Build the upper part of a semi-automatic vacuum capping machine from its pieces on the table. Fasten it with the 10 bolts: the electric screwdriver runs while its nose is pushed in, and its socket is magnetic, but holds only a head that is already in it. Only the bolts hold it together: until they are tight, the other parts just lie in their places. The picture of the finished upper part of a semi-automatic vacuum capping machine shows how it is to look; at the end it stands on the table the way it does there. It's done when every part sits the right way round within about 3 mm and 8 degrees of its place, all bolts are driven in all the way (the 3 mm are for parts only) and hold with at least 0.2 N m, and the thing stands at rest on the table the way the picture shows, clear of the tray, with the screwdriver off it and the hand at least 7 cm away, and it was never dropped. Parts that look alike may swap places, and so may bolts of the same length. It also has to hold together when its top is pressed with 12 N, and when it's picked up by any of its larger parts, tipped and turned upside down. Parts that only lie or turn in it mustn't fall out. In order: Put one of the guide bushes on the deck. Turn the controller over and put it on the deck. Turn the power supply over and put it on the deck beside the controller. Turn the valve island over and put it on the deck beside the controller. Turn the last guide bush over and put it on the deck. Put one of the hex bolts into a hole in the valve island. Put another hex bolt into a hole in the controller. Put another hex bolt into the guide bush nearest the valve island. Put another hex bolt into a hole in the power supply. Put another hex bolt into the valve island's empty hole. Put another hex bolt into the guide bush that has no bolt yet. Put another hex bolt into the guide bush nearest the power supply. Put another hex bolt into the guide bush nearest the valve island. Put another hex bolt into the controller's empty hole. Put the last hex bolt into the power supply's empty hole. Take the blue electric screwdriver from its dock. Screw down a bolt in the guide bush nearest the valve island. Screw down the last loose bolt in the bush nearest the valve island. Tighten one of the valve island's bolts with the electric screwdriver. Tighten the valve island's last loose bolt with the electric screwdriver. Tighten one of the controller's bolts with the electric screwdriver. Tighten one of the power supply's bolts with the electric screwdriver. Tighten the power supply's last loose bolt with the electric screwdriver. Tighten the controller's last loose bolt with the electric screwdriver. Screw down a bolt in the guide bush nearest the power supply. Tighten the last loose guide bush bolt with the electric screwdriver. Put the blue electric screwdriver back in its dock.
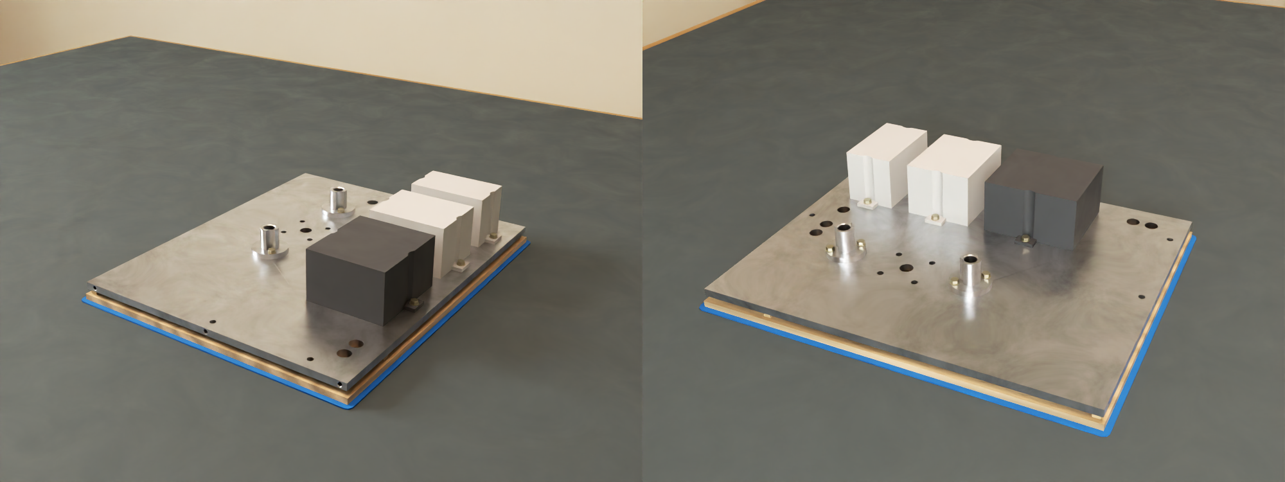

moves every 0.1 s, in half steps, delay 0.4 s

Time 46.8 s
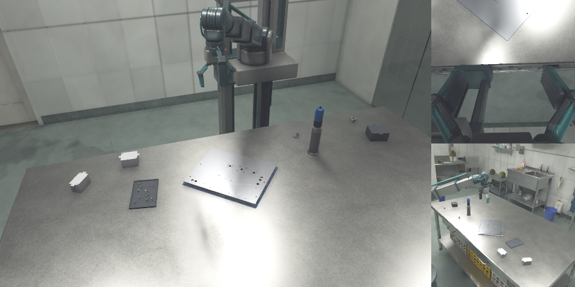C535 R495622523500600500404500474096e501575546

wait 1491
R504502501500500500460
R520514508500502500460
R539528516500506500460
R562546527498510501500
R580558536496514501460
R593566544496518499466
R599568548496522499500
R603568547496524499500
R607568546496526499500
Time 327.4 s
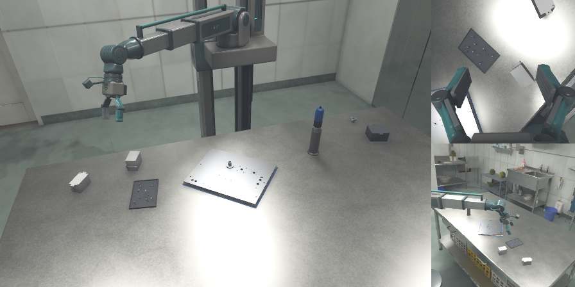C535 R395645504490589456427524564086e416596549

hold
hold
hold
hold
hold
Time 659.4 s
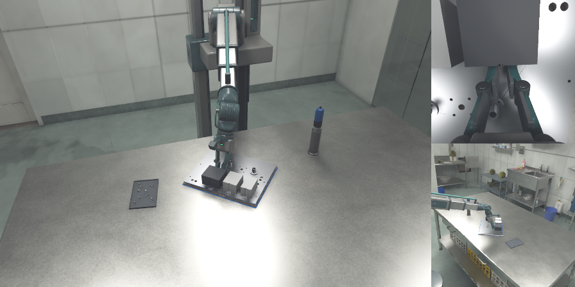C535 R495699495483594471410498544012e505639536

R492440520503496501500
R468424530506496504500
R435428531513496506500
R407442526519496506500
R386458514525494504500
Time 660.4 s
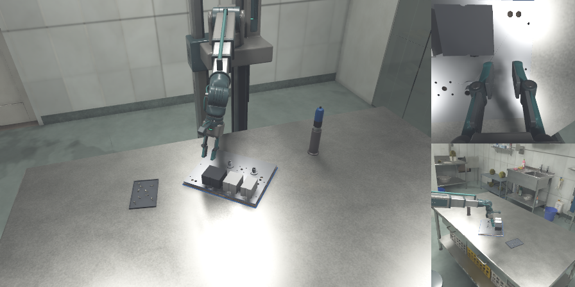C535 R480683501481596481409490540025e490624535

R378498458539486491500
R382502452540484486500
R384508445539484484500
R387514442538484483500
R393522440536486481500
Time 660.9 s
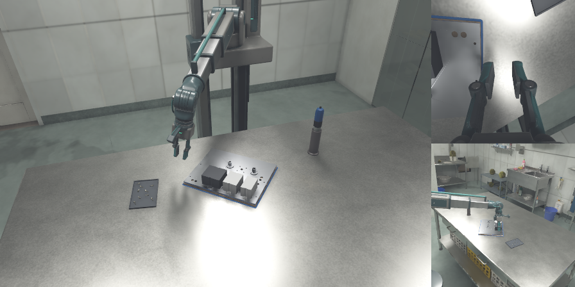C535 R454681497484599505406483529025e466622516

R403528438531486481500
R418536441528488482500
R439546447524488483500
R458552459521490487500
R475552471517492488500
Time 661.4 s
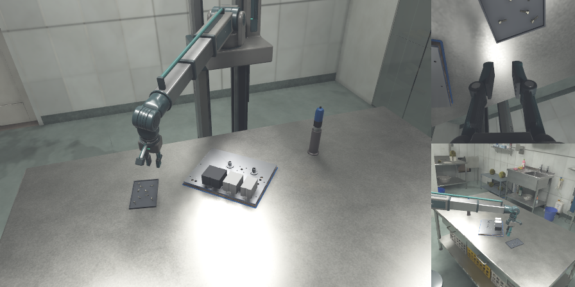C535 R430683485494595530402489514025e439627489

R488548483512494492500
R496544493
R499534498
hold
R500508500500500500500
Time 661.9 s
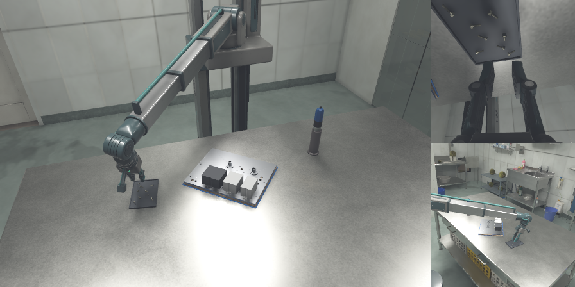C535 R419693476501589545400499505025e427639473

hold
hold
hold
hold
hold
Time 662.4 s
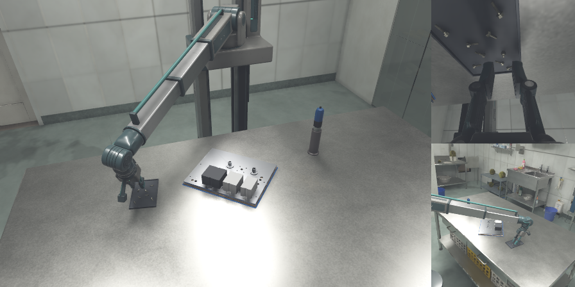C535 R419698475502588547400500504025e427644472

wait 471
R500500500500500500488
R497508499
R497518499
R497522499
R499520498
R500512500
R500508500
hold
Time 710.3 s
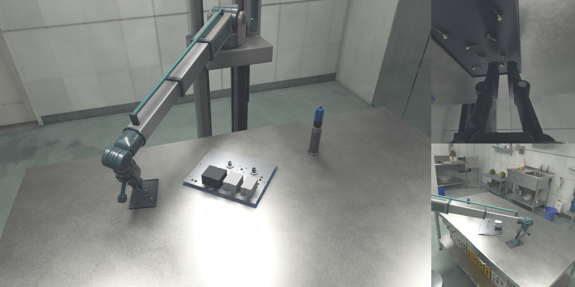C535 R419700475502588547400500504012e426646472

hold
hold
hold
hold
hold
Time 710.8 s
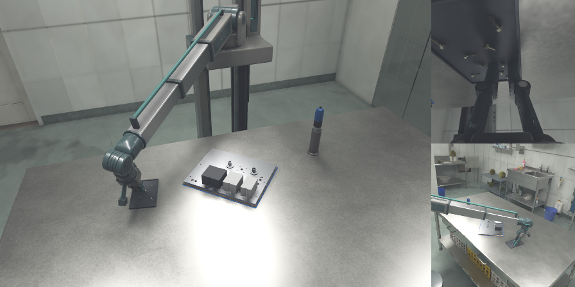C535 R418702475502588547400500504013e426647472

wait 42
R500500500500500500494
hold
hold
hold
R500500500500498500500
R500494500500490500500
R499488498500480500500
R499484498500470500500
R499486498500462500500
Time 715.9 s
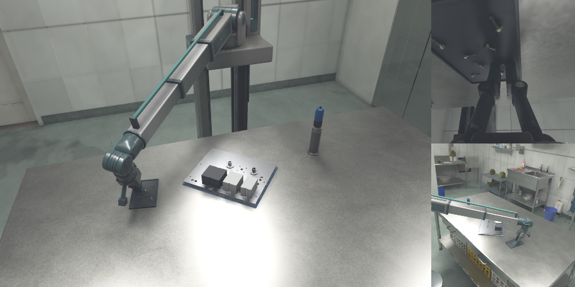C535 R418702475502588547400500504007e426647472

R500492500500458500500
R499496503500456500500
R499498503501456502500
R498498501501456502500
R499500498500456500500
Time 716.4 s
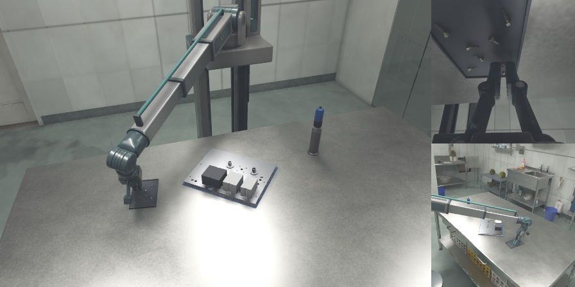C535 R419699475492588546401500484007e431645472

R499500498500456500500
R498502501500456500500
R498504501500456500500
R498506501500458500500
R499508498500460500500
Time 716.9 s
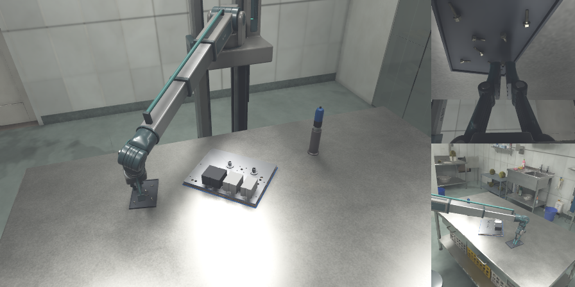C535 R418699475478588542411500454007e438645475

R499510498500470500500
R499512498500480500505
hold
hold
hold
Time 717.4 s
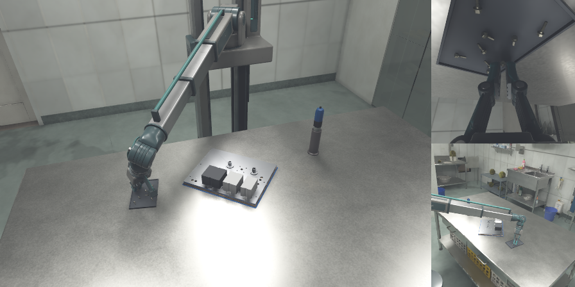C535 R418700475467588534428500430007e444646479

R501500502501500502500
R502500499508500510500
R502500499517500518500
R503500497524500526500
R503502497527500529500
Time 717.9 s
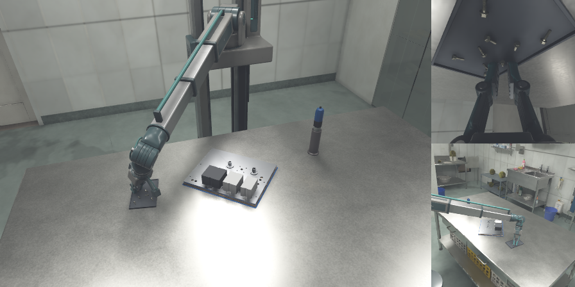C535 R418702475465588533431500427012e445647480

R503502497527500531500
R505502496529500530500
R505500496529500530500
R505502496529500530500
R505502496529500530500
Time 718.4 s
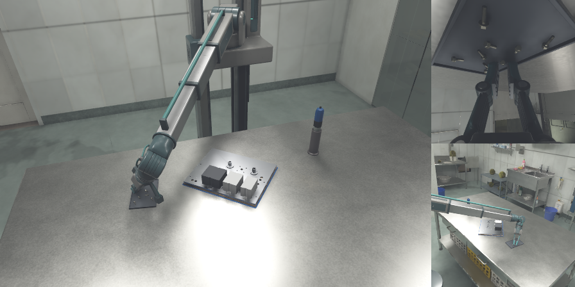C535 R419702475452576545431500427012e452653473

R505502496527500529500
R503502497520500523500
hold
hold
R500500500
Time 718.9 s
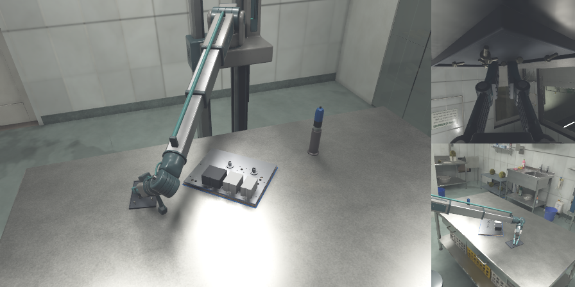C535 R420702474438553558431500427012e459665464

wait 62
R500500500500500500496
hold
hold
R500500500500500500497
hold
